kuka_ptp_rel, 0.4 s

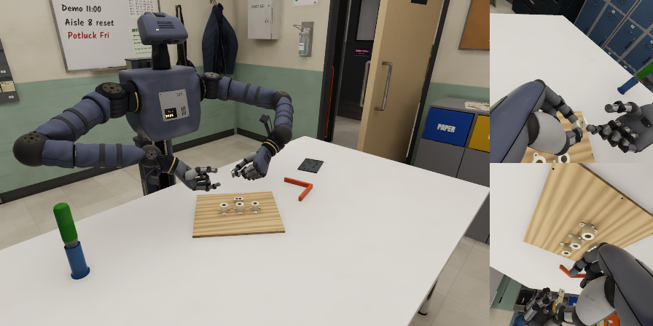R joints 63 64 -91 131 35 -23 -130, 467 -76 172, 67 73 9, -12 23 -97, 28, tips 15 17 124, 15 77 125, 6 43 74, -10 40 66, -21 40 59. L joints 77 38 -91 89 134 -40 12, 502 -13 182, -59 -64 -49, -79 60 17, 1, tips 15 -35 124, 16 -57 125, 6 -45 65, -10 -42 58, -22 -41 53. Torso joints 656. Camera 1186 -616 624, -66 63 -41, 69 73 0

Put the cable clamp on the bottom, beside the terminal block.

R: PTP_REL {A1 3.95, A2 -2.91, A3 2.62, A4 -5.52, A5 15.06, A6 -7.88, A7 11.93}
R: GRIP(28.8)
L: PTP_REL {A1 8.86, A2 -0.16, A3 -4.45, A4 1.15, A5 -12.73, A6 -9.54, A7 -4.55}
L: GRIP(0.0)
SET_torso({t1 5.9})
